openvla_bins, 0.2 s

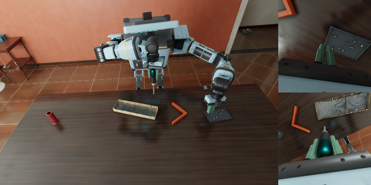R 88 -101 980, 8 72 69, -96 -13 25, 34. L 449 117 1009, -3 79 62, 97 -11 20, 7. Base. Camera 887, -8 -72 -69

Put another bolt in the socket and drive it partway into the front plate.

140 120 124 128 128 128 46 159 135 126 122 152 131 20 128 128 128
